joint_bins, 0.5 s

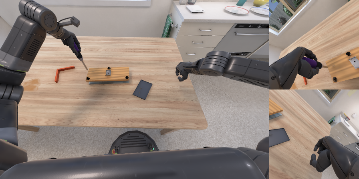R joints 110 73 -112 128 55 -62 65, 441 -285 143, 0 0 -100, 100 0 0, 2, tips 18 34 107, 18 60 108, 7 43 74, -10 40 66, -21 39 60. L joints 76 43 -48 86 51 -92 34, 602 305 227, -7 2 -100, -99 -13 7, 22, tips 15 -28 124, 24 -64 125, 5 -66 124, -10 -43 56, -22 -42 50. Torso joints 246. Base. Head -3 53. Camera 107 -4 560, 53 -4 -84, -6 -100 0

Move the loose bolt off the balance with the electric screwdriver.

128 128 128 128 128 128 128 7 128 128 128 128 128 128 128 128 128 128 128 128 128 128 128 133 118 126 116 124 130 126 21 128 128 128 128 128 128 128 128 128 128 128 128 128 128 128 128 128 128 128 128 128
